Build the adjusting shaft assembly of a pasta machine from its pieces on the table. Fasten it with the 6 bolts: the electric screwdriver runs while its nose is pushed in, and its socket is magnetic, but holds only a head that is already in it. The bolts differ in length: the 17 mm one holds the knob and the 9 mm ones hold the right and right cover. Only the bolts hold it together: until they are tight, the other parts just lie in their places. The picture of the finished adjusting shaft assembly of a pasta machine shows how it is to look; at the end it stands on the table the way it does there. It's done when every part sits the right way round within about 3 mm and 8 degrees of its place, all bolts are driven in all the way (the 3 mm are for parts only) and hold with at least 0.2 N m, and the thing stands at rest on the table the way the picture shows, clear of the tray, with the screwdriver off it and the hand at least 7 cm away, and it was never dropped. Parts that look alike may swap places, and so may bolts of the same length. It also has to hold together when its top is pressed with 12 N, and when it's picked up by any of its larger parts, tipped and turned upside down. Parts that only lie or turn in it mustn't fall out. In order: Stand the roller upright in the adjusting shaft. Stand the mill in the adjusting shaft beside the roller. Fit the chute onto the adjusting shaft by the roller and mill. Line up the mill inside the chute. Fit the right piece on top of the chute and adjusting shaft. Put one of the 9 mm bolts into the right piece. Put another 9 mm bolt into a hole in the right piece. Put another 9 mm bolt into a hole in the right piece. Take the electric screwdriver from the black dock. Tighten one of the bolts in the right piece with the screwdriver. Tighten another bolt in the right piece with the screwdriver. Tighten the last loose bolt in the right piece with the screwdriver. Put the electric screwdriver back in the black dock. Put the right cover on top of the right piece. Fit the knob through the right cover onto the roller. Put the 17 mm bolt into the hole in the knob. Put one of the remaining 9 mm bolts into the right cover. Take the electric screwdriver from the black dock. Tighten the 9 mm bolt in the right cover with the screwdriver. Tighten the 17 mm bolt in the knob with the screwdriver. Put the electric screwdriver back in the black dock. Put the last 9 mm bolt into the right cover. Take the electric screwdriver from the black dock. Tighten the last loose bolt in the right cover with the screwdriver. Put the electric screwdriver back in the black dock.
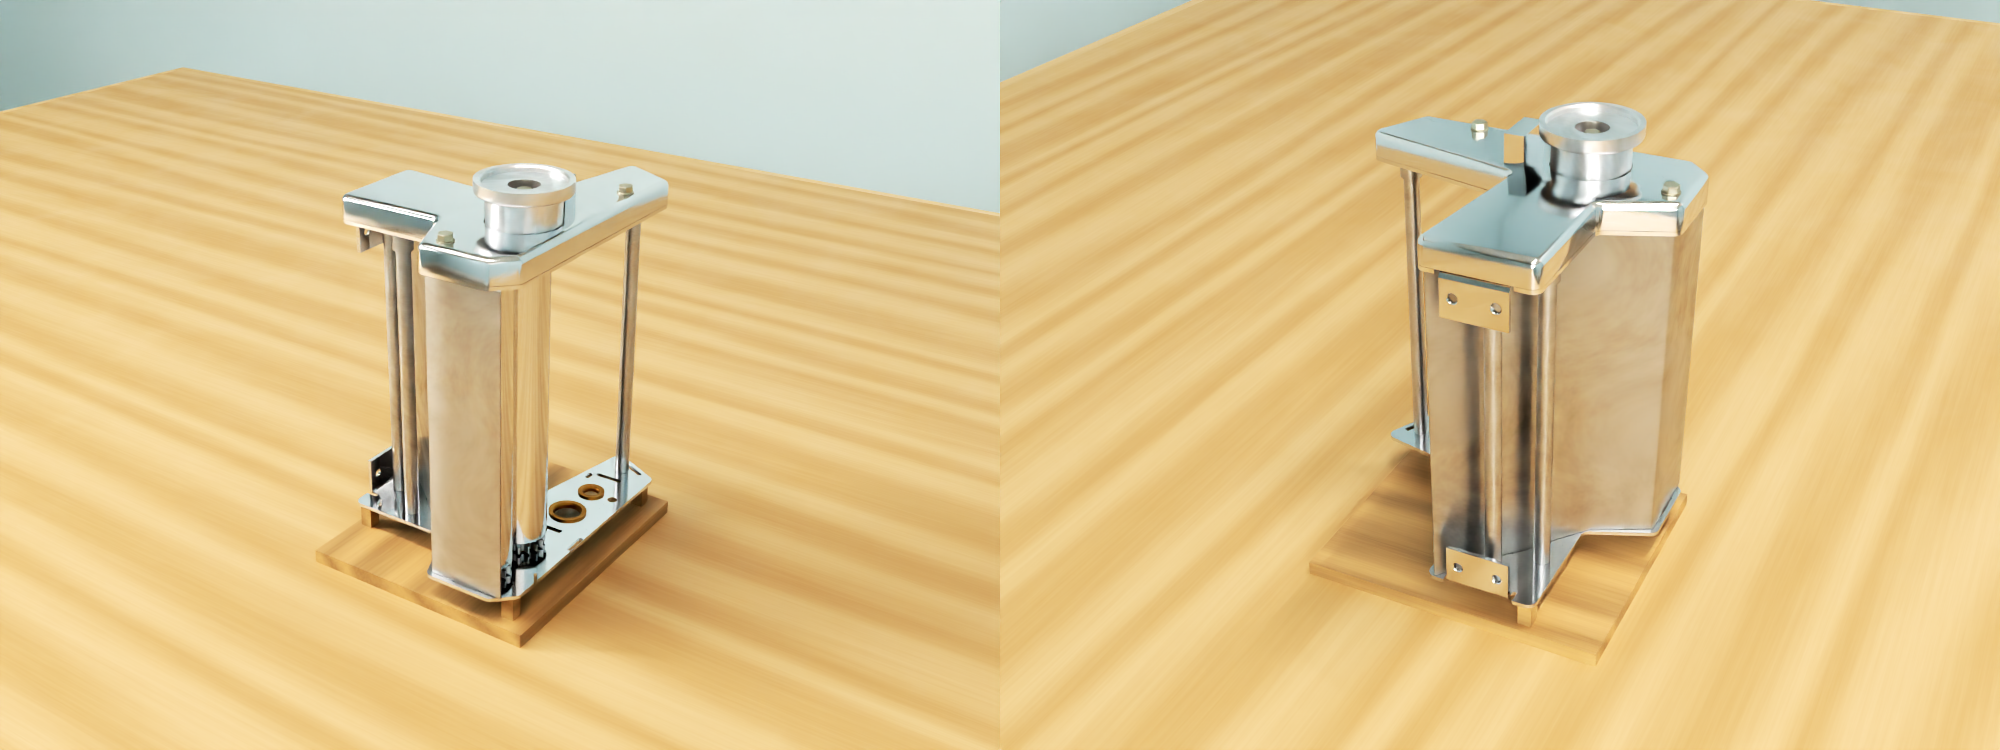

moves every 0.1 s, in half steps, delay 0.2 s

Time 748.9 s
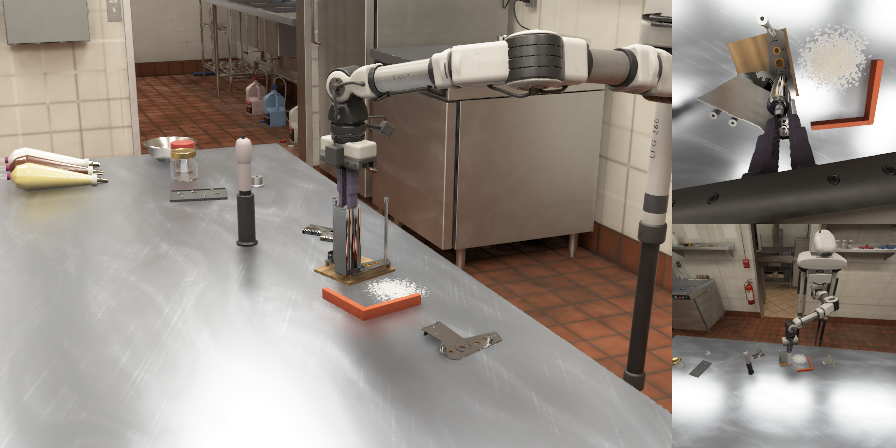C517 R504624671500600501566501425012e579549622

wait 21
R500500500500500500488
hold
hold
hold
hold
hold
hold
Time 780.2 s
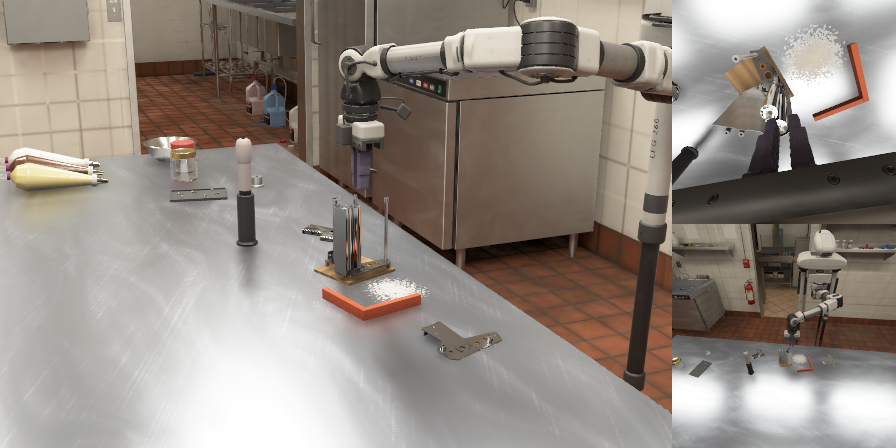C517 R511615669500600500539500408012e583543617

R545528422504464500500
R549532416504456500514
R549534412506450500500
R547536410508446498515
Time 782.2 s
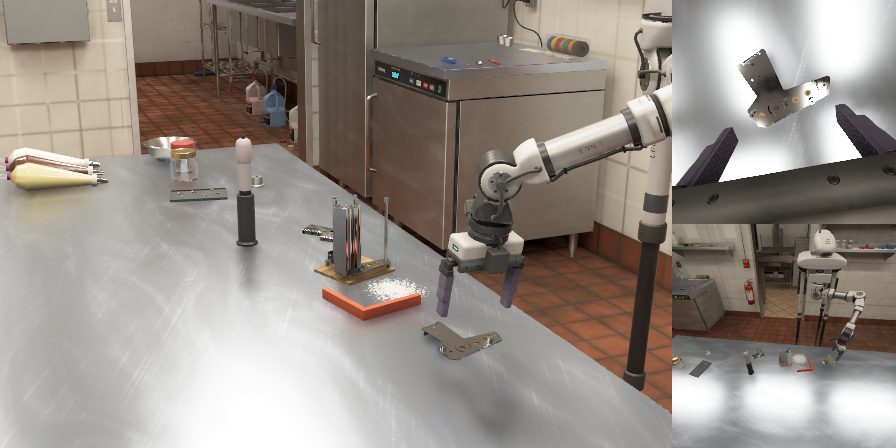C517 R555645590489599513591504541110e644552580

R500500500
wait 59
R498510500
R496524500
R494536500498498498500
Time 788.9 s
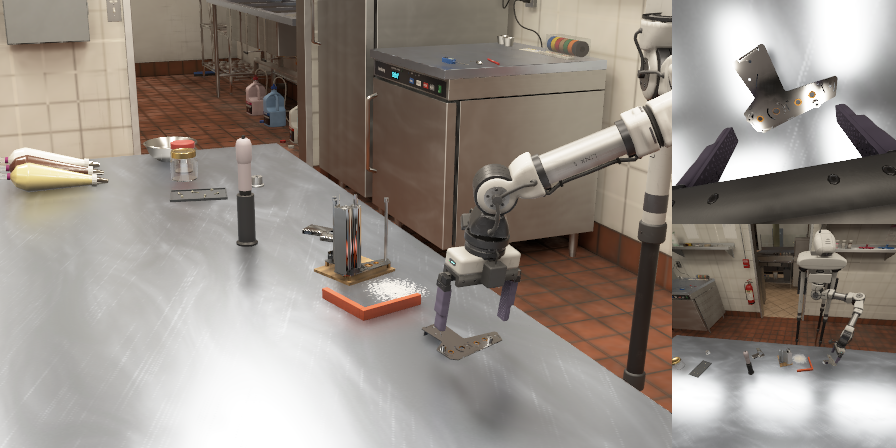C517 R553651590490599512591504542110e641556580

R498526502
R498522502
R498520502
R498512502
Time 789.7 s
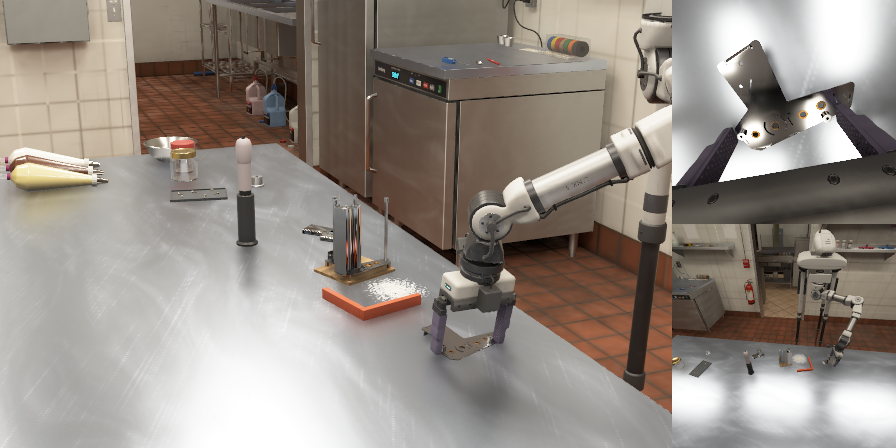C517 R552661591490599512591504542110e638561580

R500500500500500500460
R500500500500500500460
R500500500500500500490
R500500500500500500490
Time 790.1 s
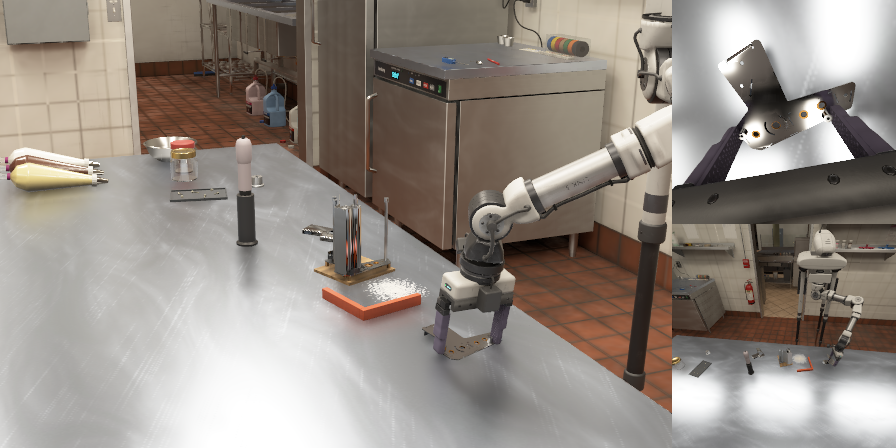C517 R552661591490599512590504542099e638561580

R500500500500500500490
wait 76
R500484502
R500464502
R496436508
R493416516
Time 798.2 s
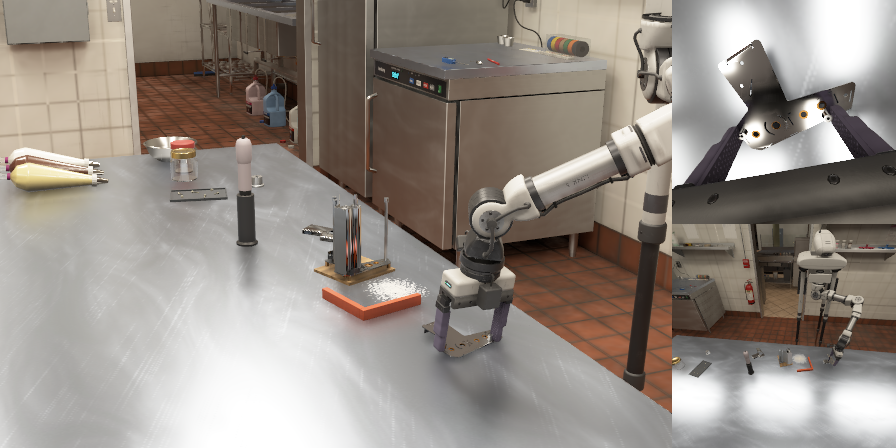C517 R552659591490599511590504542099e639560580

R491404522498500498500
R487400526
R487398528500502496500e496448510
R487398526498502496500
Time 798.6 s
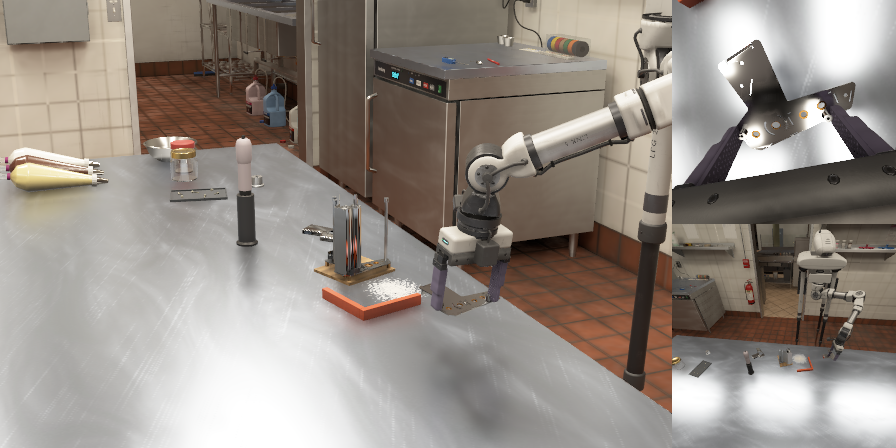C517 R551640594490599510590504543099e640550581

R483402531
R479404535498500498500
R472416549498500496500
R464432565498500496500e458486513
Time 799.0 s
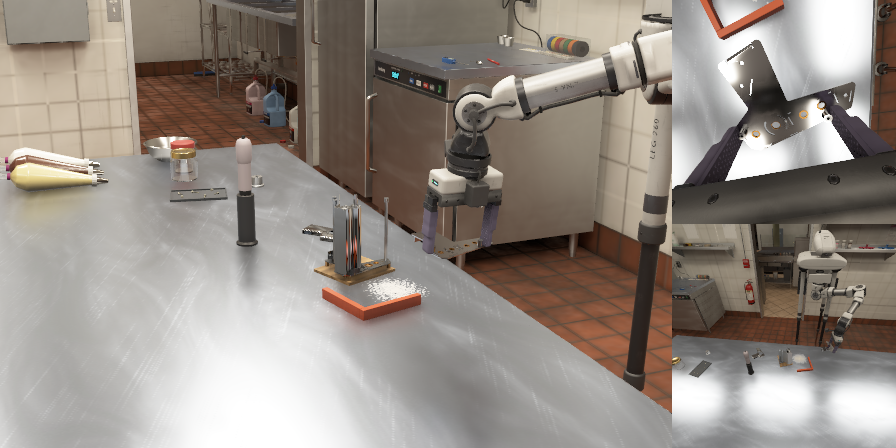C517 R547619601492599509591503542099e639538584

R457454579498500498500e448504512
R455476590496500498500
R453490596496500498500
R453498594498500498500
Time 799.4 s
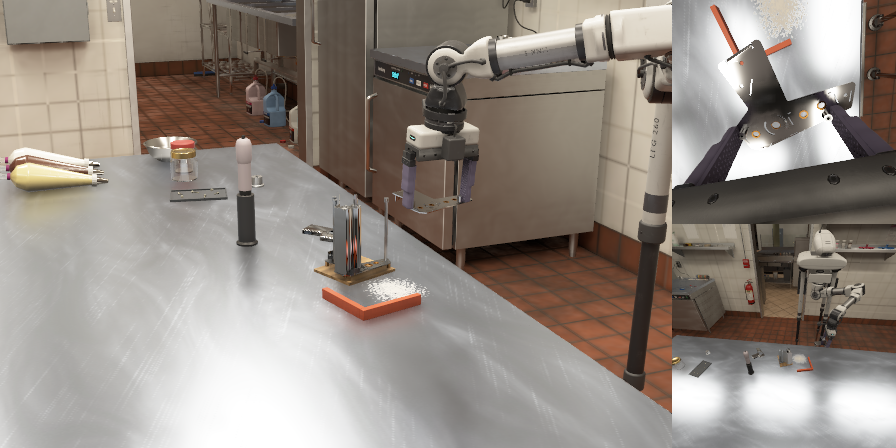C517 R539606616495600507591502542099e630533587

R451500594498500498500
R451500596498502498500
R451498596496502498500
R453500594496500498500
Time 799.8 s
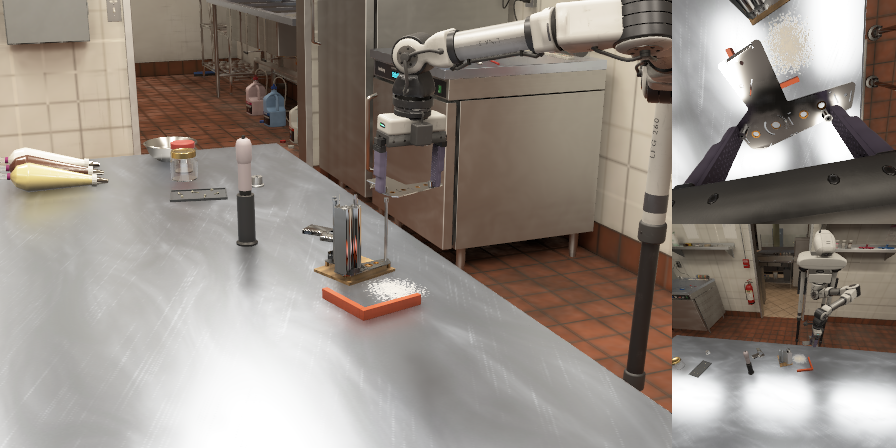C517 R529605636497600504591501542099e614531595

R451500592498500498500e426512556
R449502592498500498500
R451504594
R451506594498500500500
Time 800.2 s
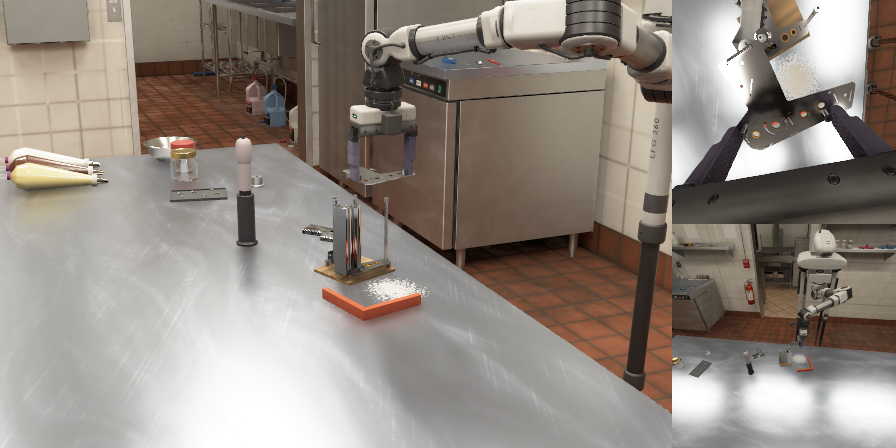C517 R518605656499600502591500541099e597532607

R457514585
R466526573498500500500
R478534547
R487534522500500500500
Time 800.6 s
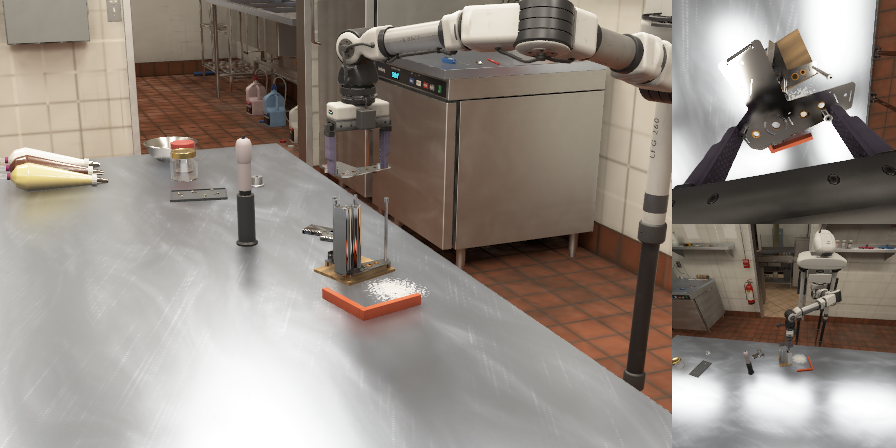C517 R508608675500600500591500541099e583535622

R494522506
hold
hold
R500500500
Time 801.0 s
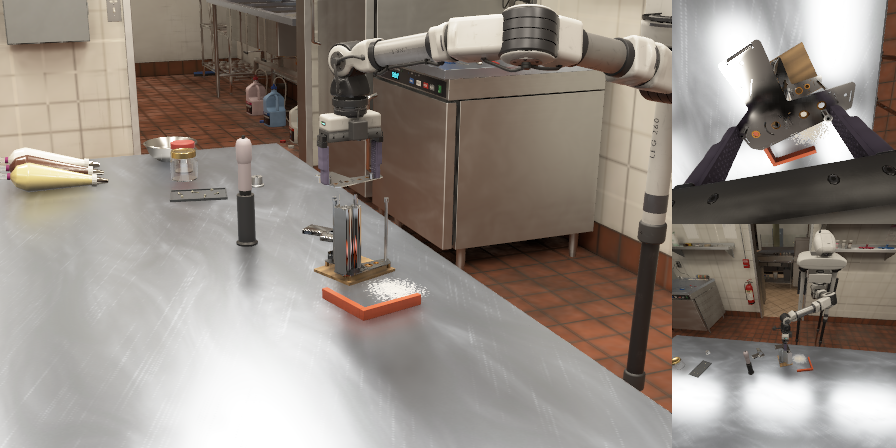C517 R506614680500600500591500542099e578539628

R500500500
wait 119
R504502496
R510506490
R513508484500498500500
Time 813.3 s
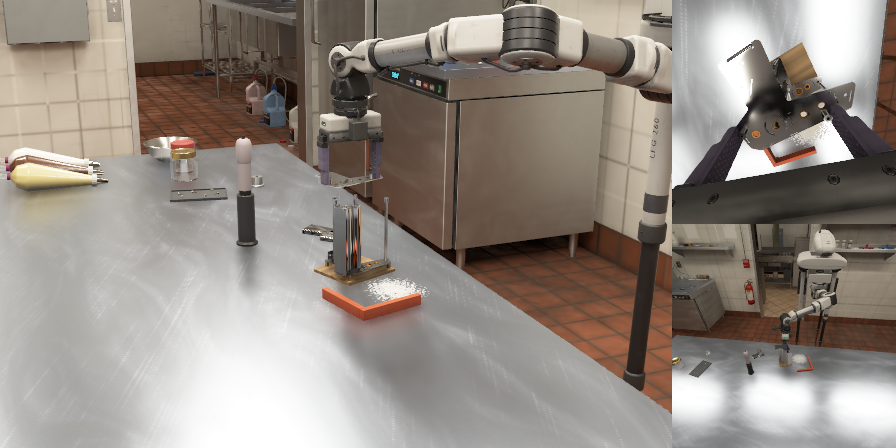C517 R506614680500600500591500541099e578539628

R515508481500496498500
R515510483500496498500
R514510486
R510508490500498500500
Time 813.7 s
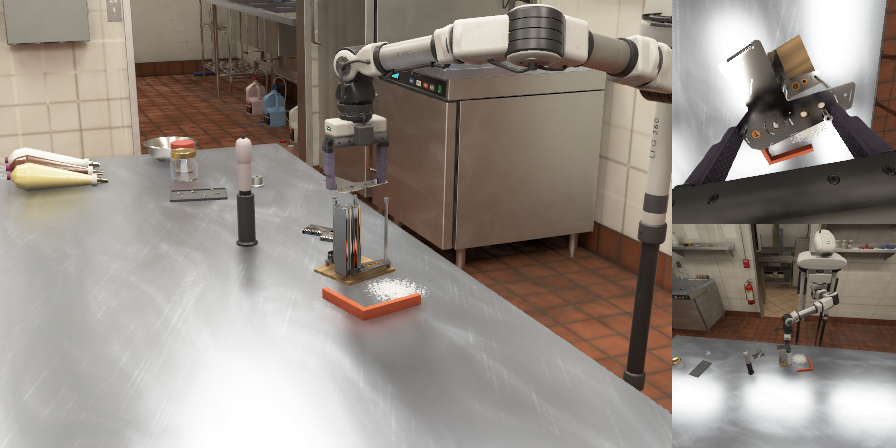C517 R509616677501600500590499543099e579539625

hold
hold
hold
hold
hold
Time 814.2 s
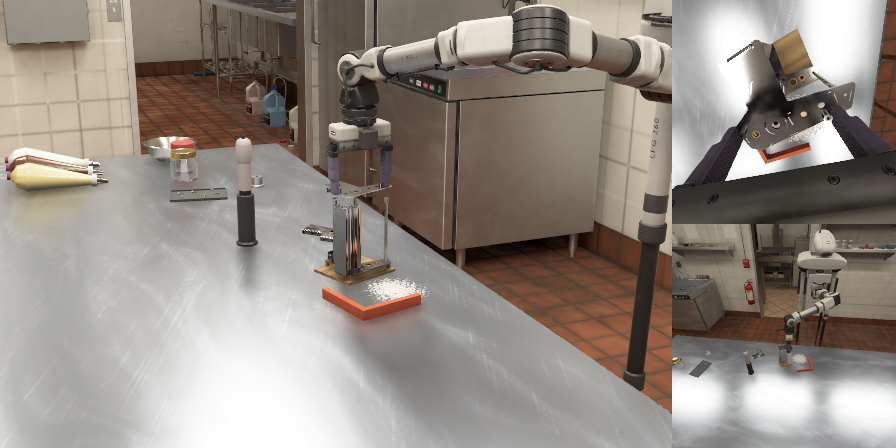C517 R510617675501600500590499544099e581539622

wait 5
R500500498
R500504500
R500506500
R500508500
R500506500
R500506500
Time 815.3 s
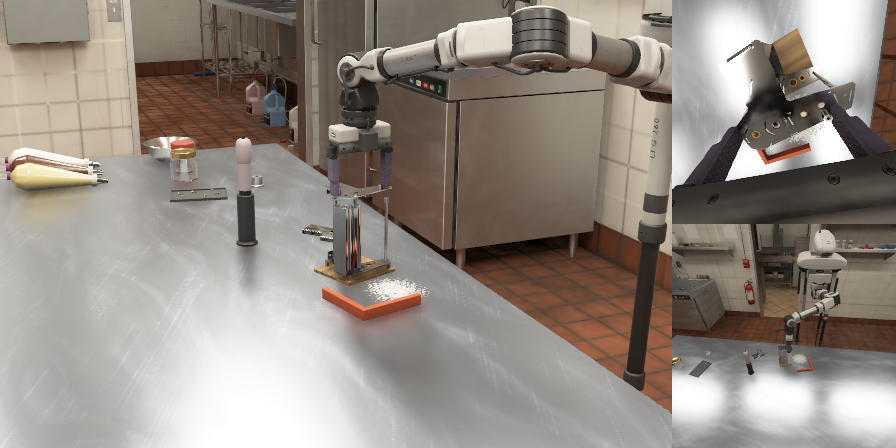C517 R510618675501600500590499544099e581540622

R500506500
R500508500
R500508500
R498506500
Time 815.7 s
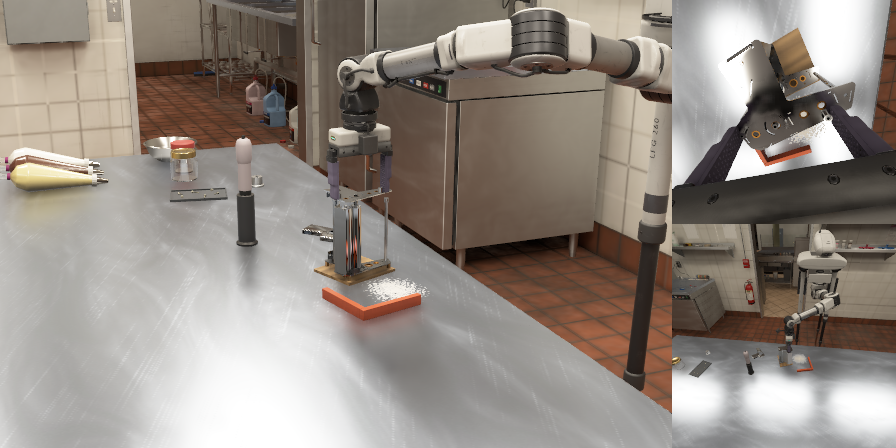C517 R510620675501600500590499544099e580540622

R500500500
hold
hold
hold
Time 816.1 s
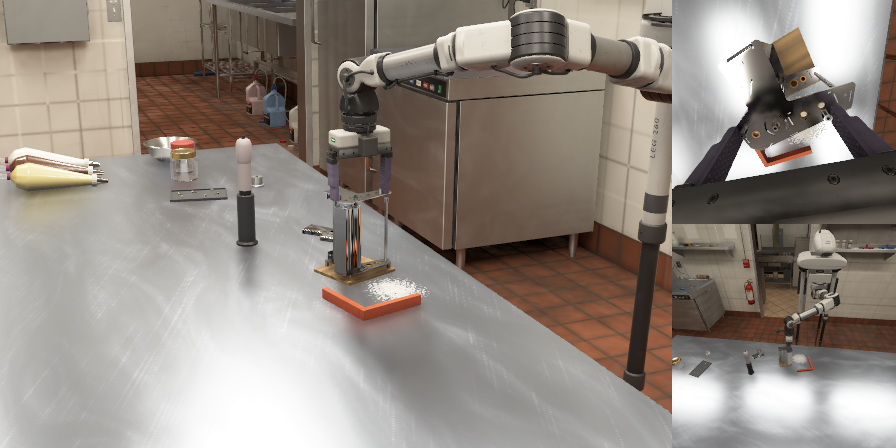C517 R510621675501600500590499544099e580541623

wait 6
R498500500502500498500
R496500498504500494500
R496500498506500492500
R498502500506500494500
hold
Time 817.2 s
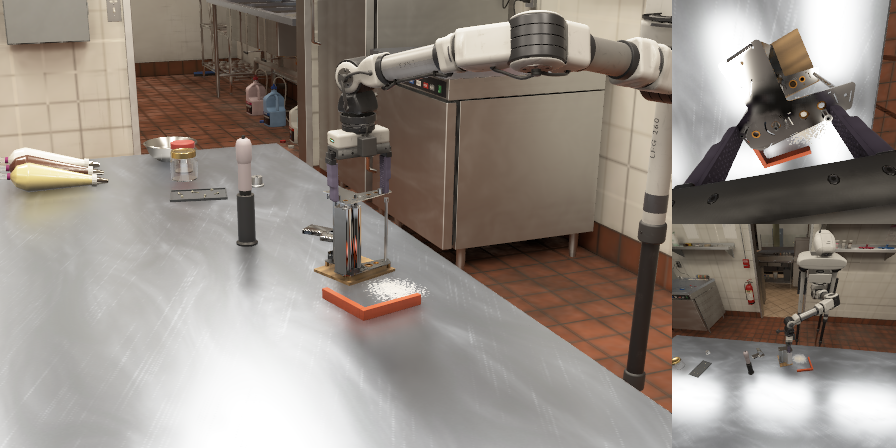C517 R510621675503600501590497544099e580542623

hold
R500502500
R502502502
hold
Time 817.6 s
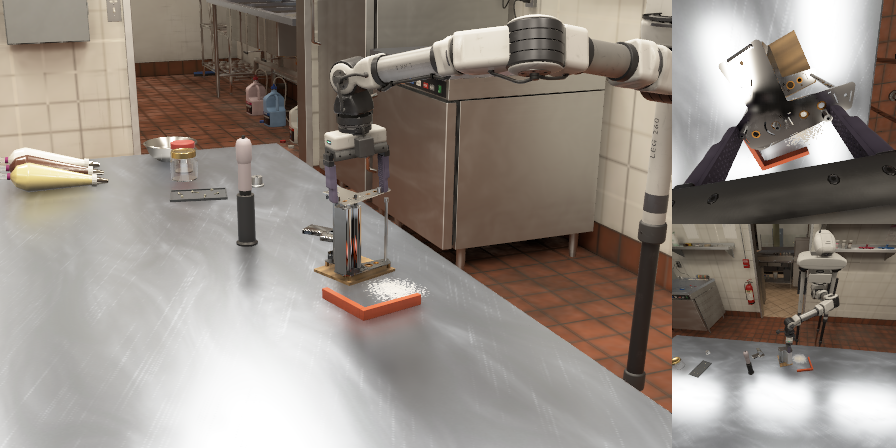C517 R510621675506600504590493544099e579543623

R502502502
R502502502
R504502504
hold
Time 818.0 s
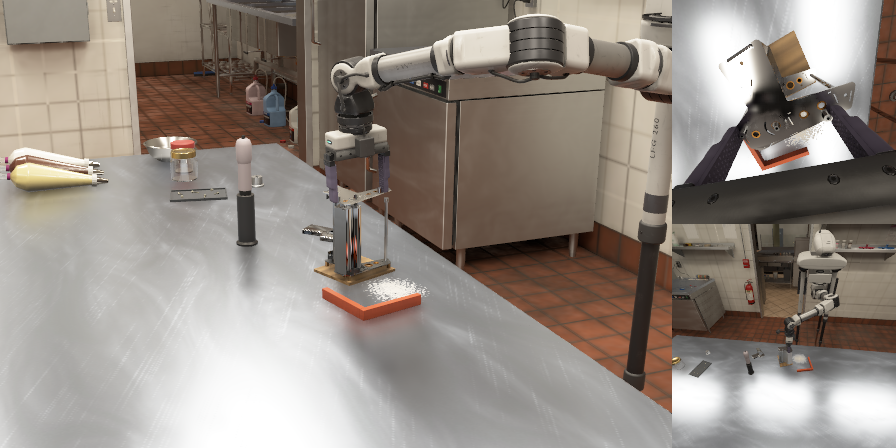C517 R510621675505600503590494544099e579543623

hold
R504500504500500502500
R504500502496500504500
R504500504496500500500
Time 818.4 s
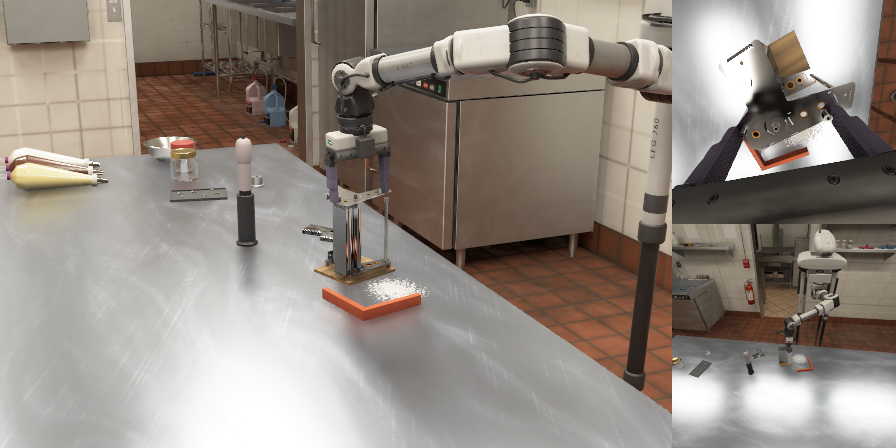C517 R510621675505600503590494544099e580543623

R502502504498500496500
hold
R502502504504500502500
R502502502502500506500
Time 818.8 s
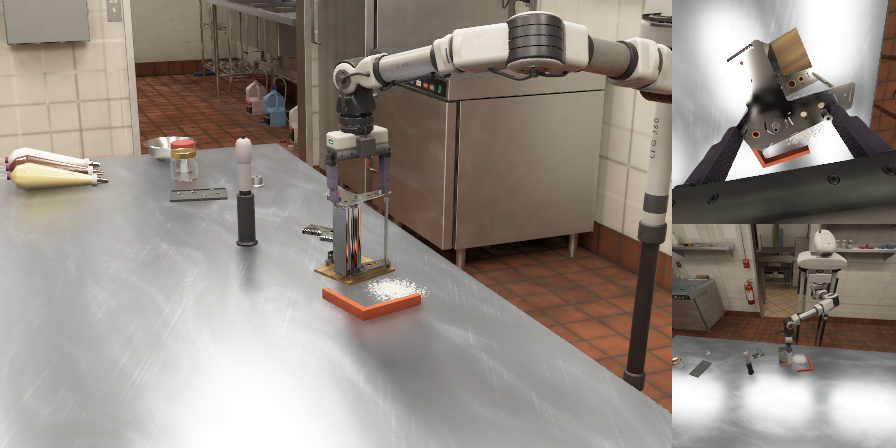C517 R510621675504600500589496544099e579542623

R502502502500502508500
R502500502496502506500
R502500502494500502500
R500500502496500496500
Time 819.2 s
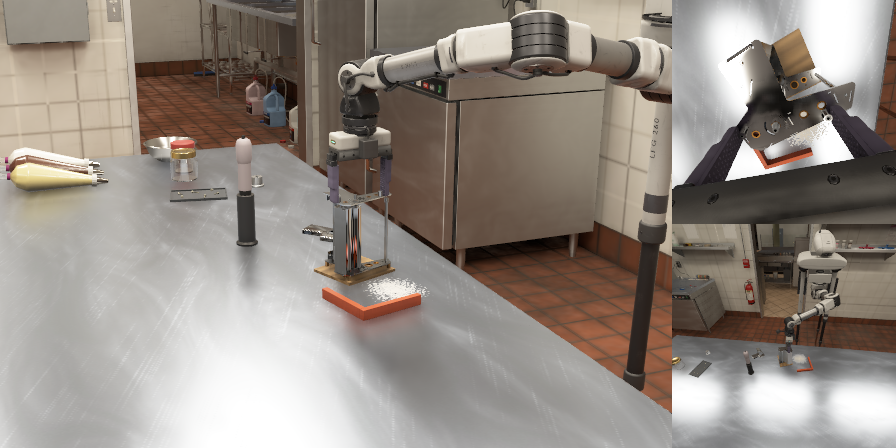C517 R510622675499600500590500544099e580541622

R500500504500500494500
R500502502
R500502502504500500500
hold
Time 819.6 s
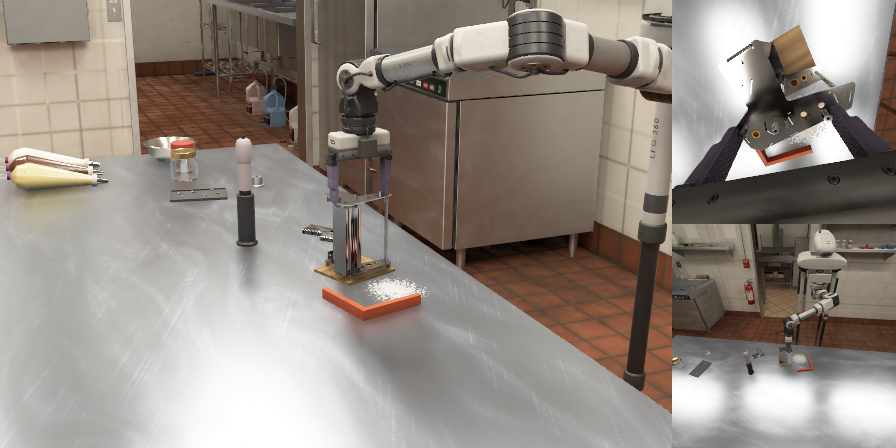C517 R510622675501600498590500544099e579541624

hold
hold
hold
Re500472512
hold
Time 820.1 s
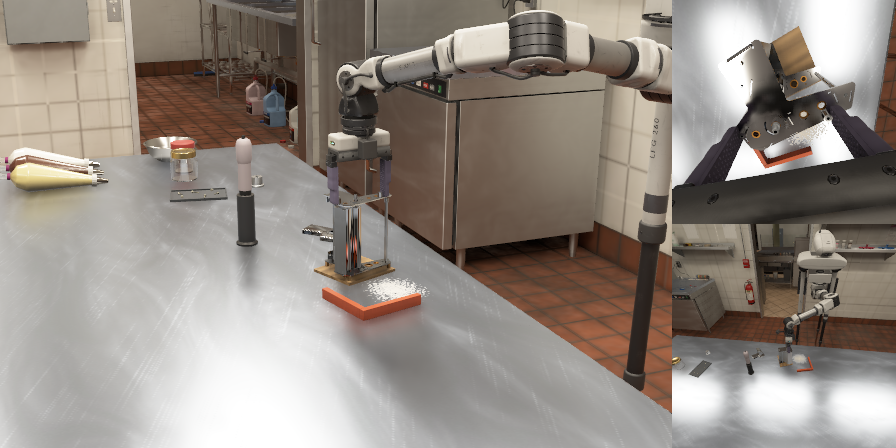C517 R510622675501600499590499544099e580541623

hold
hold
hold
hold
hold
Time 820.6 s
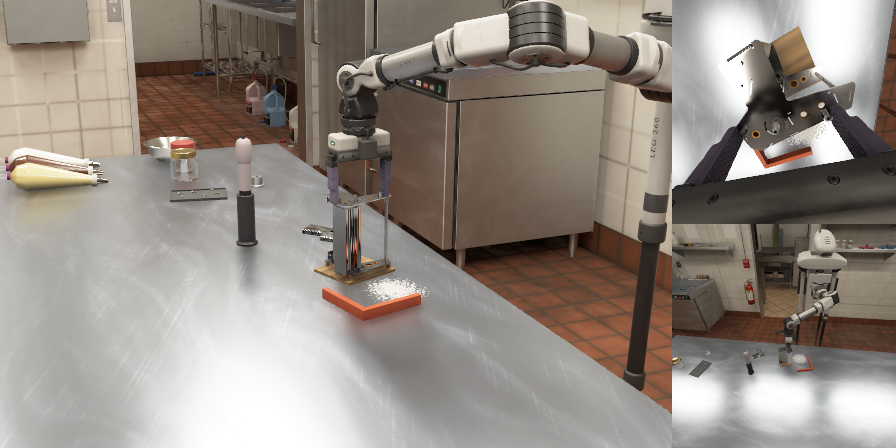C517 R510622675501600499590499544099e580538625

hold
hold
hold
hold
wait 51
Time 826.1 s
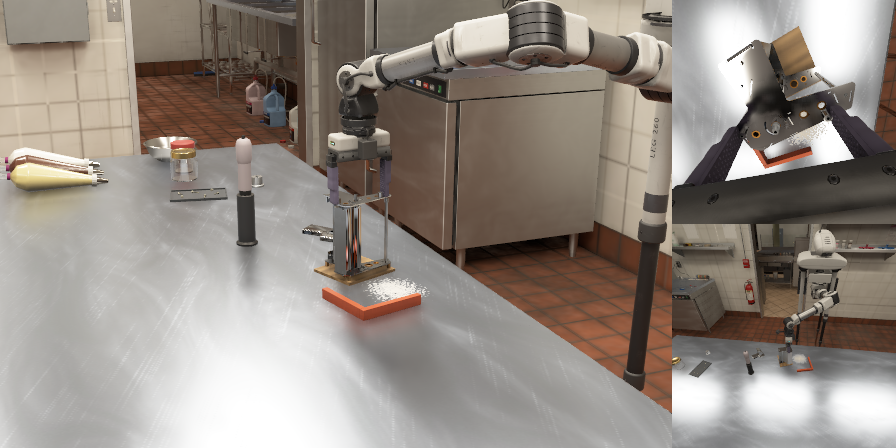C517 R510622675501600499590499544099e580538625

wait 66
R500498500
hold
hold
hold
hold
hold
hold
hold
hold
hold
hold
hold
hold
hold
R500500500500502502500
R500500500500504502500
R500500498500506500500
R500500498500508500500
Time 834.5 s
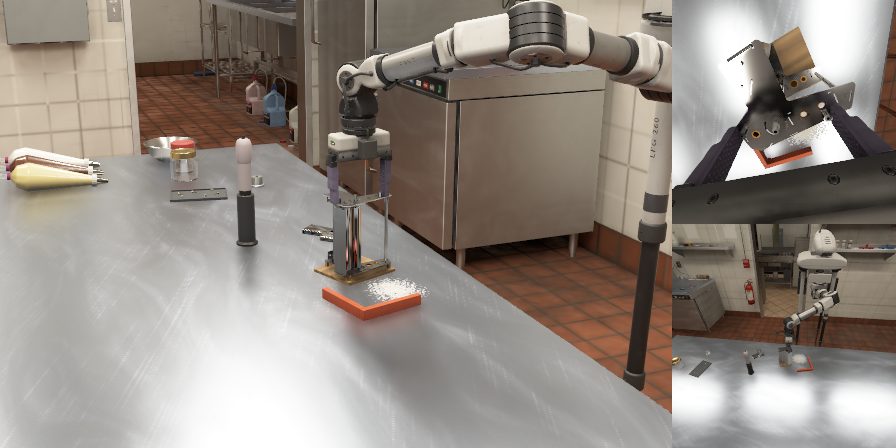C517 R510622675501600499590500544099e580538624

hold
R500500500
hold
hold
